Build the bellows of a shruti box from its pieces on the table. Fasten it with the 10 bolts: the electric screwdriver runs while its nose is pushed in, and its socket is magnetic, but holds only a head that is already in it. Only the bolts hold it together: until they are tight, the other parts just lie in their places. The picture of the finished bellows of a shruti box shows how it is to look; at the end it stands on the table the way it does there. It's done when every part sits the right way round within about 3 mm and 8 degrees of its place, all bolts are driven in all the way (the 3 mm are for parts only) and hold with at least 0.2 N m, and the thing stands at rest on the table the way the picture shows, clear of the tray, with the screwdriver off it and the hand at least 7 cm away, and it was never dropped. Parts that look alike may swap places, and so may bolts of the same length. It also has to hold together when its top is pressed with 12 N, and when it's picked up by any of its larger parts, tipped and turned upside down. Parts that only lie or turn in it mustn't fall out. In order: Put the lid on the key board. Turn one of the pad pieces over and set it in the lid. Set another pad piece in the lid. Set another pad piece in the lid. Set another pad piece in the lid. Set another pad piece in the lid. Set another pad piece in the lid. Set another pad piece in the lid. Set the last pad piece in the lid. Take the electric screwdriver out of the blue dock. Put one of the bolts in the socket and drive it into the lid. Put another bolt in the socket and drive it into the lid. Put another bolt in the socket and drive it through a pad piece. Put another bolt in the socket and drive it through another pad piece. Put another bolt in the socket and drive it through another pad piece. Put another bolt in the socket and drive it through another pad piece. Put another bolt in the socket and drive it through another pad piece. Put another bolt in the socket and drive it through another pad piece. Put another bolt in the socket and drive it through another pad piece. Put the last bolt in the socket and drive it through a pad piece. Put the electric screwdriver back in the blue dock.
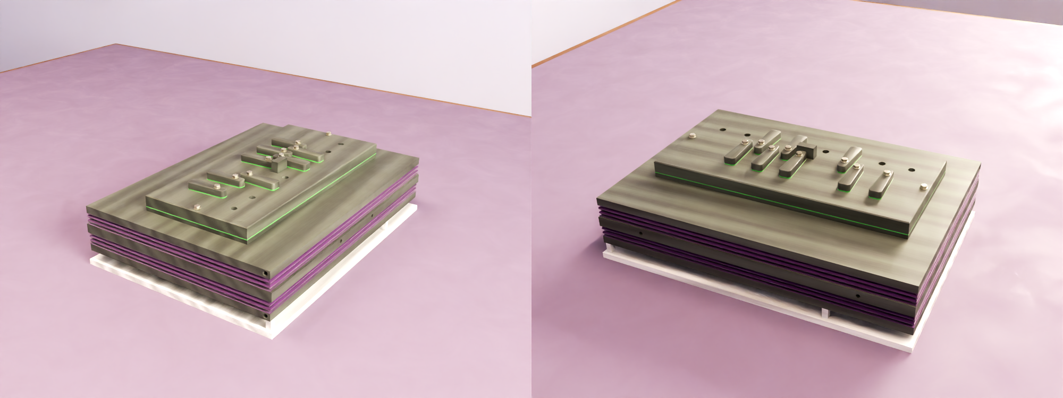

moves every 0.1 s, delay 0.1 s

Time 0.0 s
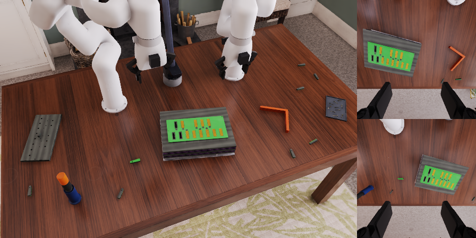C550 R473681449500600500593500536089e384641501 L550695470500600500593500536089e580635572

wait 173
R500500500500500500460 L500500500500500500460
R499501498500501500460 L503504498500499501460
R498502495500503500460 L507509496499497502460
R495505489500509500500 L516519492499494505460
R491509483499515500460 L523528488498492507460
R484513474499521500460 L531535486497490509460
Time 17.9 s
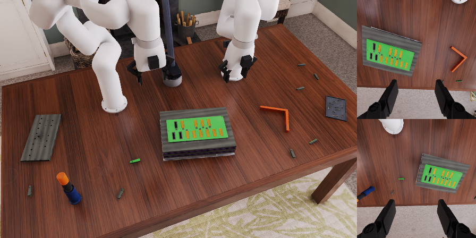C550 R473682447500600500595500531073e385640502 L552698469497600499592503540066e580635573

R480517468499525500462 L530537487497490510500
R477520465499528500500 L532538488497489510500
R477522468499529500500 L531540490498489510500
R474521469499529500500 L531539490498489510500
R471520471499529500500 L530537489498490509500
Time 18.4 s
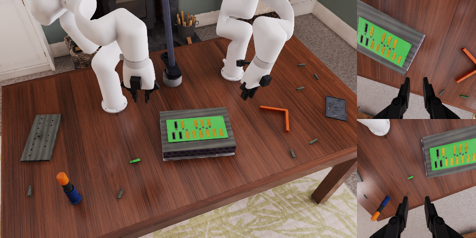C550 R463691431499600499599500486027e387639505 L568717462481598494581519556026e581635571

R468520473499528500500 L524530491499492507500
R465520474499528500500 L516519493499495505500
R462522475499529500500 L508509496
R459523476499529500500 L503504498499499501500
R457523479499528500500 L500501500
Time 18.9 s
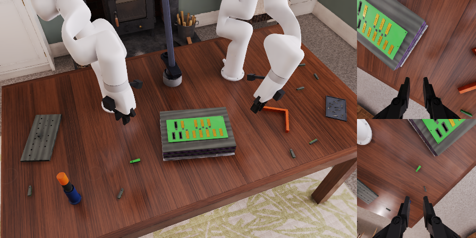C550 R446702417498600499579501438026e390638508 L579730458471595489571529564026e579634563

R454524481499529500500
R453525486499529499500
R454524490499528499500e501500503
R453523495499528500500
R450523498500528500500
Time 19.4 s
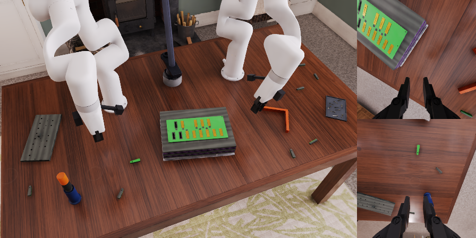C550 R423714408499600499538500408026e393637510 L579731458471595489571529564026e579634563

R449523501500528500500
R451523504499528500500
R450526508499528500500
R451526510499527500500
R454526514500527500500
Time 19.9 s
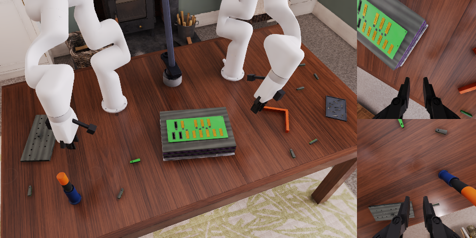C550 R397727408499600500488499401026e395637512 L579731458471595489571529564026e579634563

R455524517500527500500
R454523520499528500500
R454521521499527500500
R456520523500527500500
R458519525500527500500
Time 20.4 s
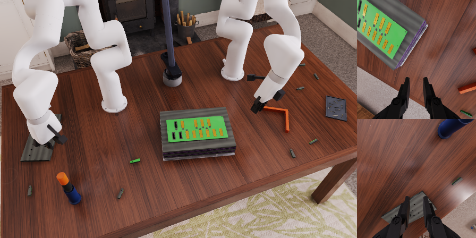C550 R375738416499600500446499416026e398636511 L579731458471595489571529564026e579634563

R461520529500528500500
R462520532499528500500e501500500
R467521535499527500500
R468523539500528500500
R475524538500526500500
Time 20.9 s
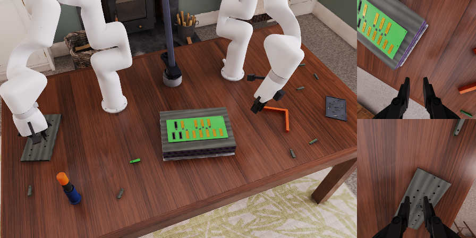C550 R352750432500600500410500456026e400636510 L579731458471595489571529564026e579634563

R476523535500524500500
R483521526500518500500
R489518516500512500500
R494512508500506501500
R496507503
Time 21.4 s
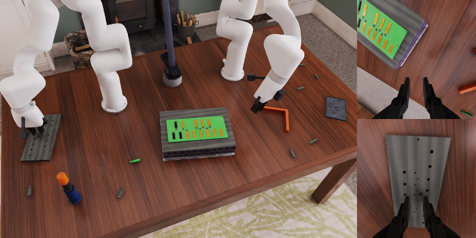C550 R342761447501600500400501492026e403635500 L579731458471595489571529564026e579634563

R498503501500501501500
hold
hold
hold
hold
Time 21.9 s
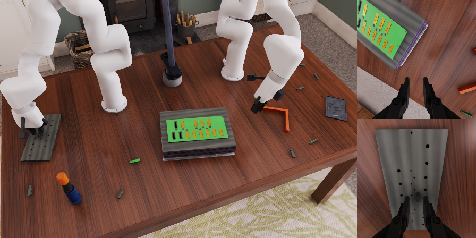C550 R341763448500600500400500495026e405635495 L579731458471595489571529564026e579634563

hold
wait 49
R499501501
R497503502
R497506502
R498510501
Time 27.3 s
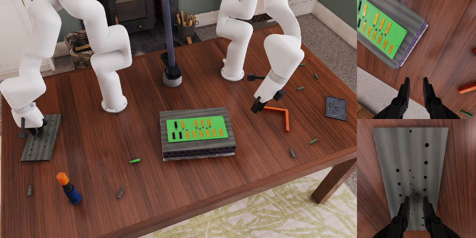C550 R340764449500600500400500494026e407635491 L579731458471595489571529564026e579634563

R499512501
R500510500
R499507500500500500474
R500503500
hold
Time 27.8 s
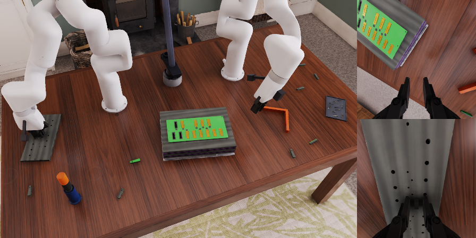C550 R340768449500600500400500494025e409637480 L579731458471595489571529564026e579634563

hold
hold
hold
hold
hold
